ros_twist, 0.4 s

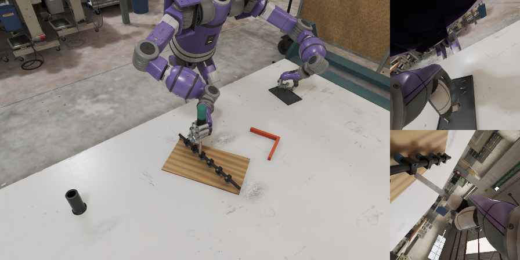R 581 -472 937, 12 -99 -2, 99 12 -2, 0, tips 35 64 103, 20 37 69, 5 36 68, -9 34 62. L 426 211 784, -2 -1 -100, 92 40 -3, 1, tips 18 -35 107, 18 -59 108, 6 -44 74, -10 -40 66. Base. Camera 1149 -800 1596, -61 39 -69, 53 85 1

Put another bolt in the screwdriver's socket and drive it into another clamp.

right_twist: {linear: {x: 0.003, y: -0.004, z: -0.011}, angular: {x: 0.00, y: 0.00, z: 0.00}}
right_gripper: {position: 0.000}
right_thumb: {thumb_x: 0.000, thumb_y: 0.000, thumb_z: 0.000}
right_index: {index_x: 0.000, index_y: 0.000, index_z: 0.000}
right_middle: {middle_x: 0.004, middle_y: 0.000, middle_z: -0.002}
right_ring: {ring_x: -0.003, ring_y: 0.000, ring_z: 0.000}
left_twist: {linear: {x: 0.000, y: 0.000, z: 0.000}, angular: {x: 0.00, y: 0.00, z: 0.00}}
left_gripper: {position: 0.002}
left_thumb: {thumb_x: 0.000, thumb_y: 0.000, thumb_z: 0.000}
left_index: {index_x: 0.000, index_y: 0.000, index_z: 0.000}
left_middle: {middle_x: 0.000, middle_y: 0.000, middle_z: 0.000}
left_ring: {ring_x: 0.000, ring_y: 0.000, ring_z: 0.000}
cmd_vel: {linear: {x: 0.000, y: 0.000}, angular: {z: 0.000}}
